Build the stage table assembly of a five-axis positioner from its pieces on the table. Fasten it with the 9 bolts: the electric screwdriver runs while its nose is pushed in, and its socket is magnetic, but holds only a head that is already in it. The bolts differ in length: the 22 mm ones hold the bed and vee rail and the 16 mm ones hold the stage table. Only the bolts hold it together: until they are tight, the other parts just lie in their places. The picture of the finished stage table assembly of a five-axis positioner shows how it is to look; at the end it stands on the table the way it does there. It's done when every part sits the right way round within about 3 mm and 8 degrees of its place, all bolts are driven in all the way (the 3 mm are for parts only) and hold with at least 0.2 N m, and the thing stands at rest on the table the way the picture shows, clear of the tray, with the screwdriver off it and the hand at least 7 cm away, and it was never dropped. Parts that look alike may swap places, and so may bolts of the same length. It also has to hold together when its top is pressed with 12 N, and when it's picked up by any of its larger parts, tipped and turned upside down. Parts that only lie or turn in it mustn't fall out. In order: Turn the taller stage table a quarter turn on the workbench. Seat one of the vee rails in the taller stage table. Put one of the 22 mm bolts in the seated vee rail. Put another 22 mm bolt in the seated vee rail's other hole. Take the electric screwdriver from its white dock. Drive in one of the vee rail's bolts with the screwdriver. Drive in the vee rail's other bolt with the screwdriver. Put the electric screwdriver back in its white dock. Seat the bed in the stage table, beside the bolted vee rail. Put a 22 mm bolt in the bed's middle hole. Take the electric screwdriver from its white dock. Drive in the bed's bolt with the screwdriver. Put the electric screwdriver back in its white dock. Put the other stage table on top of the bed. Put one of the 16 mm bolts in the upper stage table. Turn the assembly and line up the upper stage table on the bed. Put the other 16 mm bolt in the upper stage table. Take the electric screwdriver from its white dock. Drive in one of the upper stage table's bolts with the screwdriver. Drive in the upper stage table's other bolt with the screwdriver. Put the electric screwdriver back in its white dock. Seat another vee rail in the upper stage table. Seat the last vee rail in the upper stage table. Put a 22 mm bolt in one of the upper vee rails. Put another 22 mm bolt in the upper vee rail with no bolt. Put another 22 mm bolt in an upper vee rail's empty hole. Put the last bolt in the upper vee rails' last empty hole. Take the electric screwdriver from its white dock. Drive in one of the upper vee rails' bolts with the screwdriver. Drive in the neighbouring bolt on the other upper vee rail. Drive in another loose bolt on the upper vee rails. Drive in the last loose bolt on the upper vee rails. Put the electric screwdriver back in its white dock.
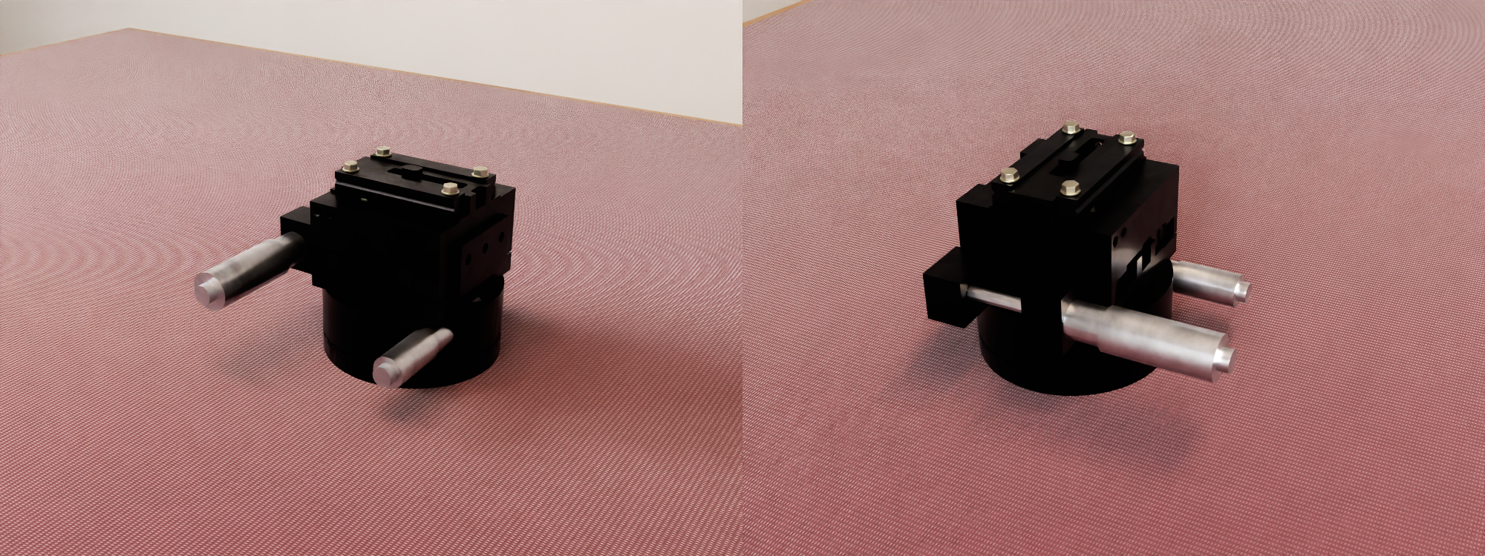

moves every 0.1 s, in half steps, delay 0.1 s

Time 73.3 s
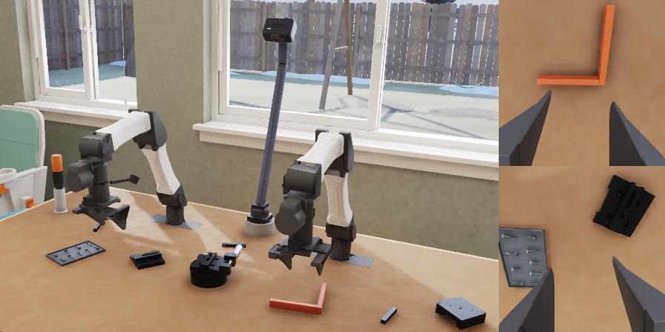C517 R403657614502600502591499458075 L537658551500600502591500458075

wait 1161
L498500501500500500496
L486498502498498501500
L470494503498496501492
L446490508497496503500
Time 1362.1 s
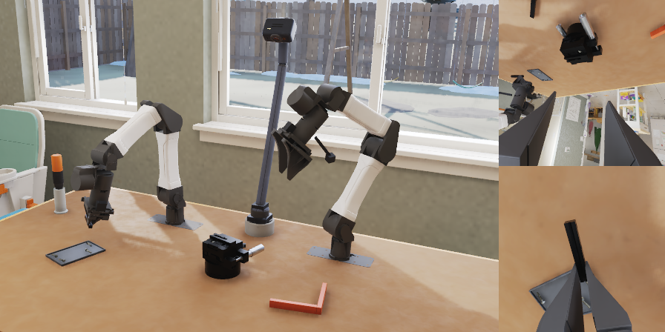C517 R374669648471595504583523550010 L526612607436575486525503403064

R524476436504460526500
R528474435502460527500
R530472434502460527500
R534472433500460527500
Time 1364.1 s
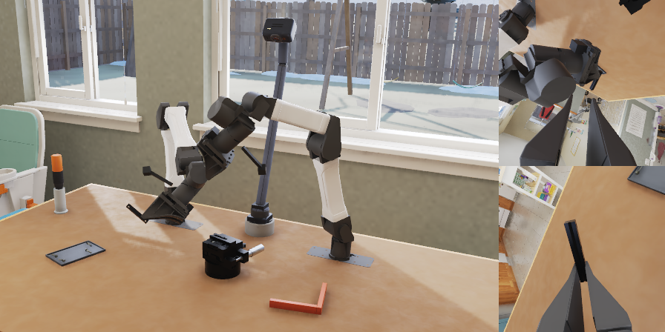C517 R429644605443551436464555575010 L471613604433564537474526407024

R601452509479466521500 L423534507511520507500
R590456514482470516500 L438530509508516506500
R577462518483476512500 L452526508508514506500
R560468519486482508500 L463522509506512505500
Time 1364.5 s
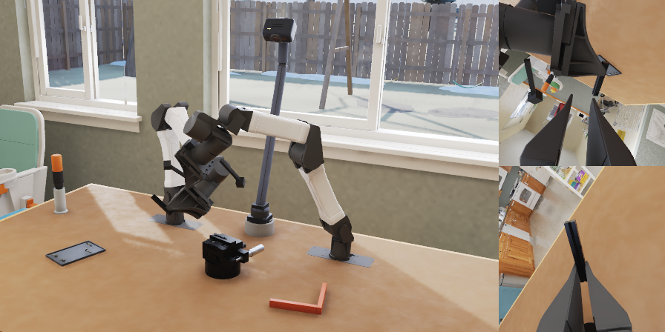C517 R446637606453538420444557560010 L459619606435559548463530412024

R548472519488486508500 L473518506506508505500
R535476519489488505500
R526480515491492505500 L490504503501504502500
hold
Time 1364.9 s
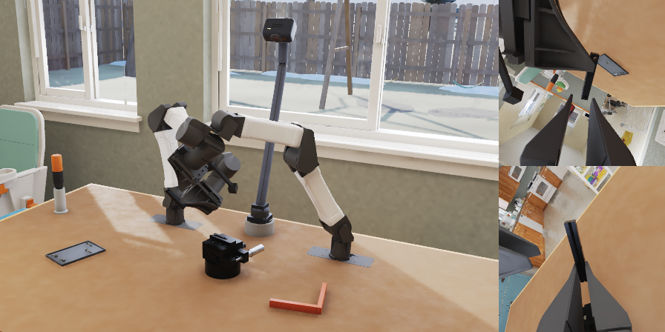C517 R454634609459532414437558552010 L455621606436556552459532415024

hold
R501492502496500499500
hold
hold
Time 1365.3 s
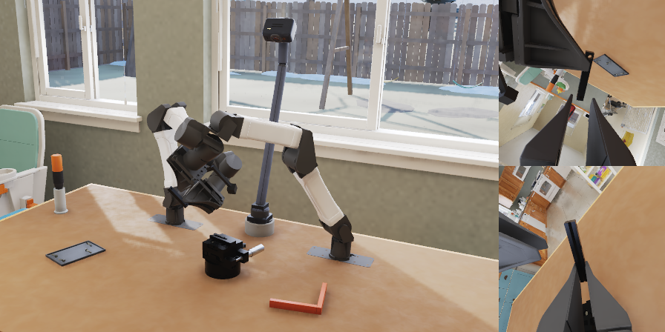C517 R455633610460531414436558550010 L455621606436557552458532415024

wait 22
L495506504
L489512512502500499500
L484518515502498499500
L481526518501496498500
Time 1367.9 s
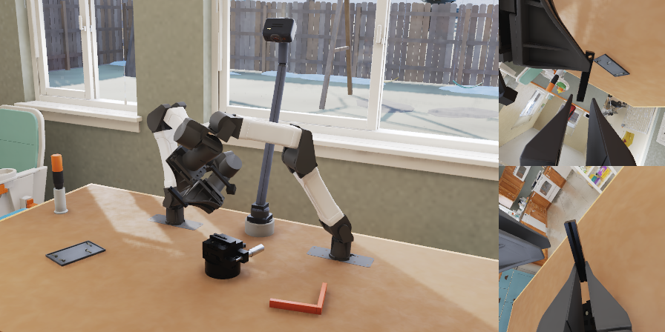C517 R455633610460531414436558550010 L454622607436556553458532415024

L482522518
L484514517
L488508514
hold
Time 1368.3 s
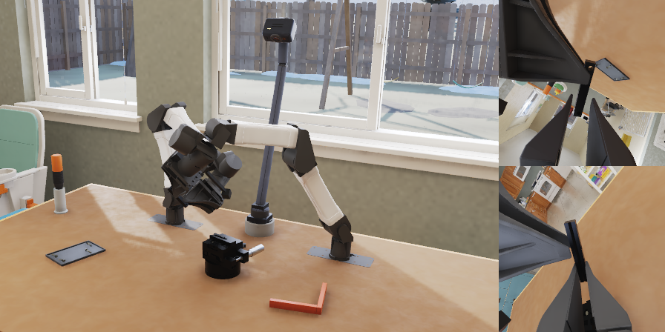C517 R455633610460531414436558550010 L450627610436557552460533415024

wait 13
L501492502
L499490498498498501500
L501490496
L499490498
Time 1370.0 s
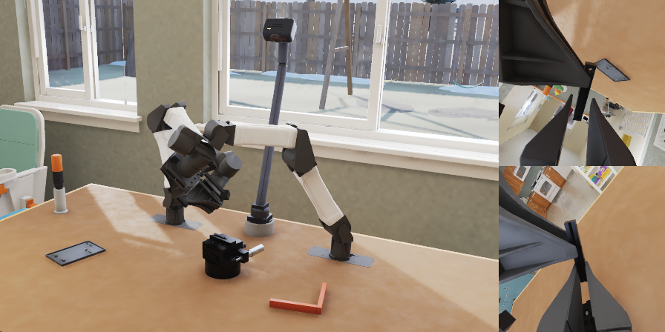C517 R455633610460531414436558550010 L450627610436557552461533414024

hold
hold
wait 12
L497506503500500500500
L495508506
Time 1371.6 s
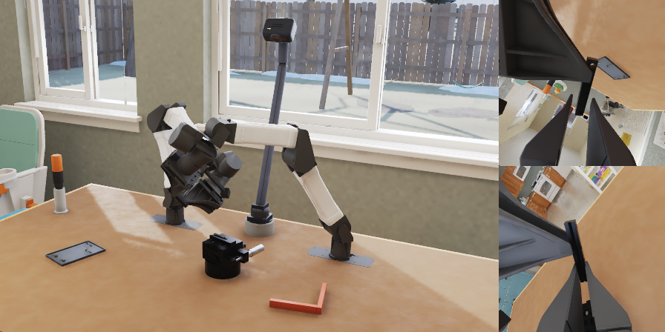C517 R455633610460531414436558550010 L450626610436557551460533414024

hold
L499504502
hold
hold
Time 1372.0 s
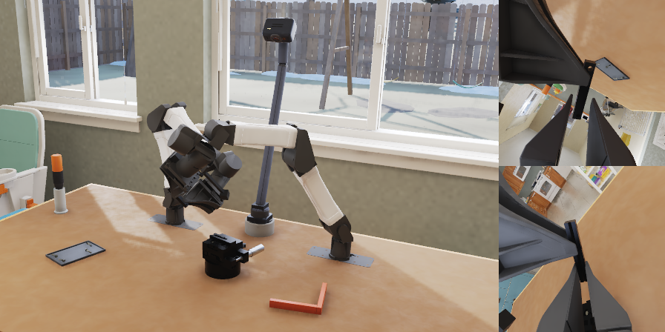C517 R455633610460531414436558550010 L449627610436557551460533414024

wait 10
L500496500
L501494496
L503492495
hold
L499500498500498500500
hold
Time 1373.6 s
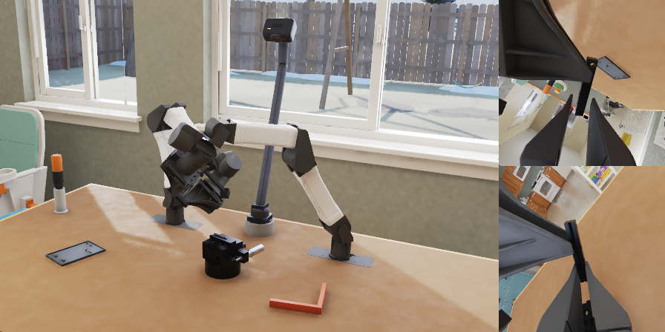C517 R455633610460531414436558550010 L450626610436557551460532414024

hold
hold
L501498498500500500500
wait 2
L499498498
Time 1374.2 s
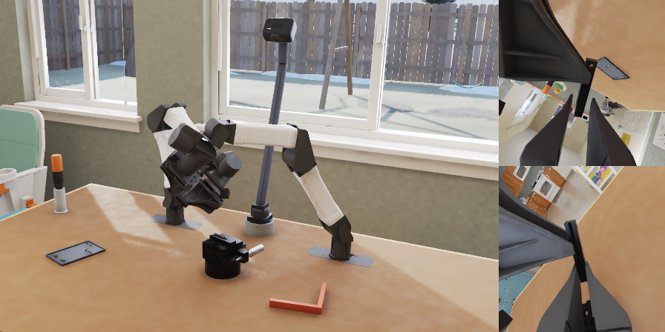C517 R455633610460531414436558550010 L450626610436557551461533414024

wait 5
L499498498500500500476
hold
hold
hold
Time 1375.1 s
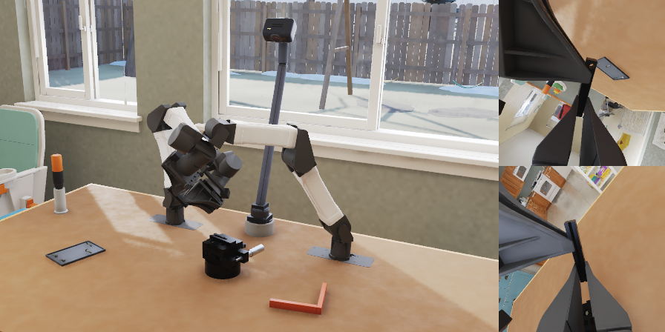C517 R455633610460531414436558550010 L450626610436557551461533414010

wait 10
R501496502498500501500 L499496498501500502500
R501498502498500501515 L498494501
R501498502498500501514 L498494501
L499494498501500504500
hold
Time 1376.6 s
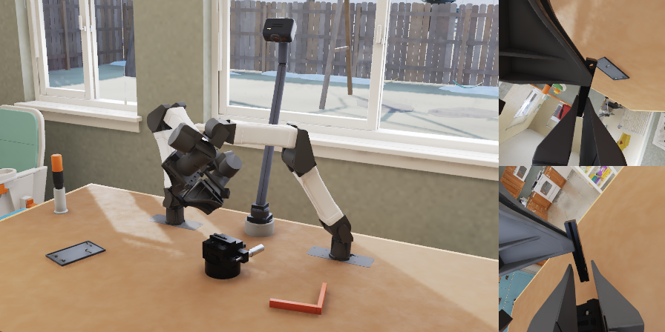C517 R455633610461531413436558550024 L450626610436557551461533414010

hold
hold
R501496504
R504492513
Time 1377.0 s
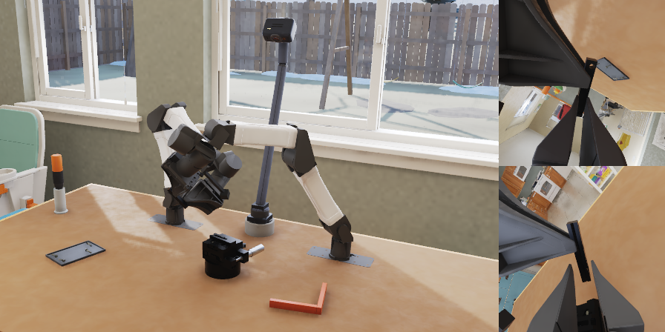C517 R455633610460531413436558550024 L449627610436557551461533414010

R509488524
R514482531500500500500
R517478535
R517476535498498499500
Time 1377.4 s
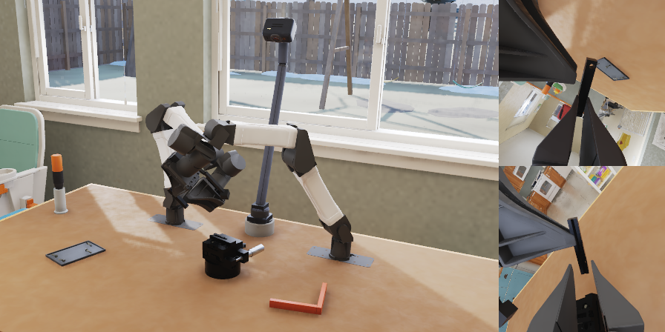C517 R457632614461531413435558550024 L449627610436557551461533414010

R516478533
R513480529
R509484524
hold
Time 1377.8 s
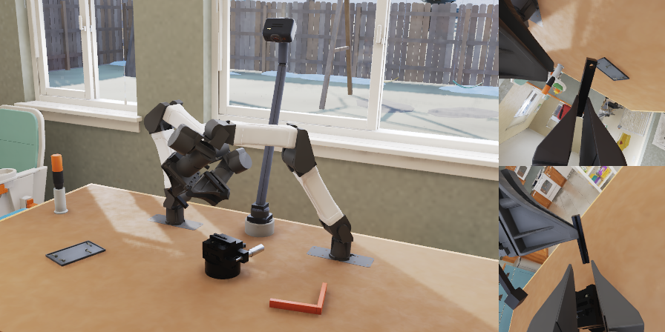C517 R460629619462530413435558549024 L450627610436557551461533414010

R504494507500500500500
hold
hold
hold
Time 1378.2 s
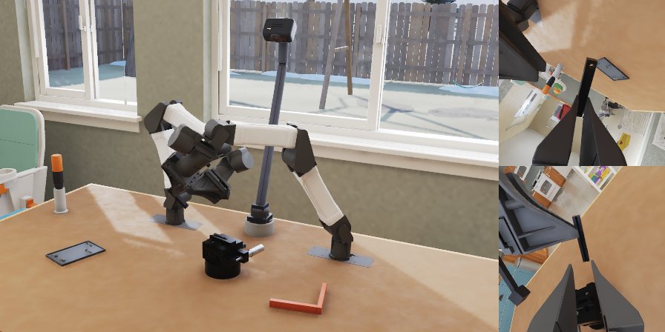C517 R460628621462531413435558549024 L450627610436557551461533414010

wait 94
R498494501
R489484499503502497500
R479470500506504492500
R462454499509508487500
R447442504512512484500
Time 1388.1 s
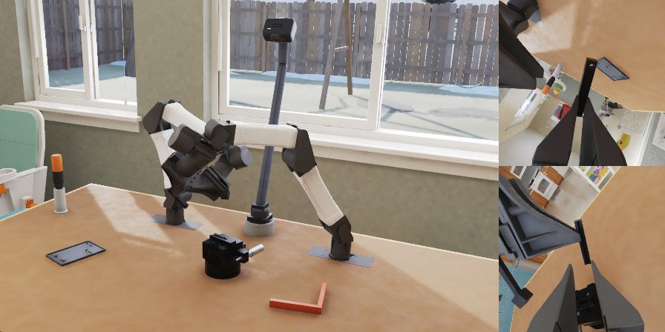C517 R458625620461533414437559551024 L450627610436557551461533414010

R431434515515514481500
R422438526516516478500
R420460526519520473500
R429486522520522469500
